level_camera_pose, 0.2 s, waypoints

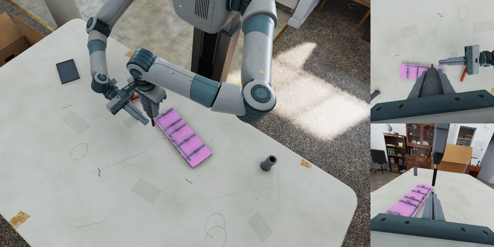R -147 935 507, 77 27 -58, -61 2 -80, 2. L -107 797 478, 0 100 1, -80 0 60, 37. Base. Camera 1056, 3 88 47, 100 -3 0
R463734377577527442439502420002 L473699370500600501420500560037 B500500500

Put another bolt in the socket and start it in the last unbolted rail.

R470735371577526442440499420000 L473699370501600500420500561000
